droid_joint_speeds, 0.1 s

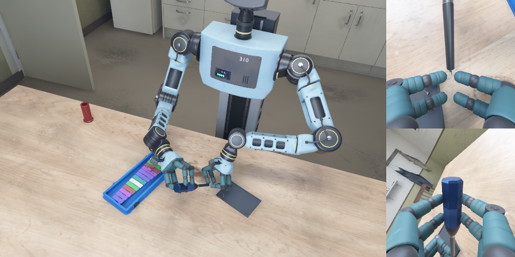R joints 13 11 -20 96 69 -46 90, 556 4 141, 51 83 -24, 40 -47 -79, 20, tips 19 -17 128, 19 19 130, -19 20 130, -19 -17 129. L joints 47 41 -82 119 -156 69 -34, 443 61 31, 50 -20 -85, -44 -90 -4, 9, tips 19 12 109, 19 -13 109, -19 -12 109, -19 12 109. Torso joints 673. Base. Camera 1144 276 987, -68 -29 -67, -42 91 3

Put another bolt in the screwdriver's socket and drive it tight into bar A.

[0.09, 0.09, 0.09, 0.05, 0.15, -0.10, -0.09, 0.95, 0.000, 0.000, 0.000, 0.000, 0.000, 0.000, 0.000, 0.000, 0.000, 0.000, 0.000, 0.000, 0.06, 0.24, -0.05, 0.12, 0.33, -0.15, -0.38, 0.92, 0.000, 0.000, 0.000, 0.000, 0.012, -0.008, 0.000, 0.000, 0.000, 0.000, 0.000, 0.000, 0.000, 0.000, 0.000, 0.00]
